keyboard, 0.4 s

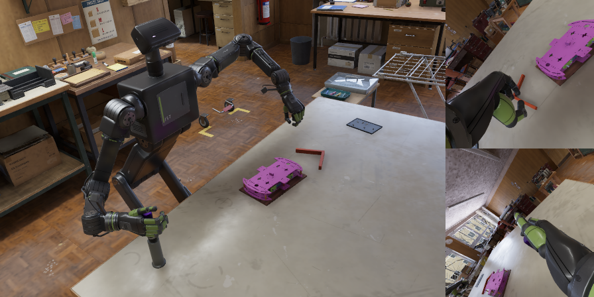R -271 789 964, 81 0 59, 59 0 -81, 0, tips 64 96 80, 23 80 105, 4 84 111, -13 78 106, -32 69 91. L 237 847 1555, 0 100 1, -50 -1 86, 5, tips 18 -33 107, 18 -61 108, 6 -44 74, -10 -40 66, -21 -39 59. Base. Camera 1759, -5 52 85, 100 9 0

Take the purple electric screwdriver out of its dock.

R> f1 w3 index 0 -7 -3 middle 0 -7 -4 ring 1 -6 -4 little 1 -5 -3
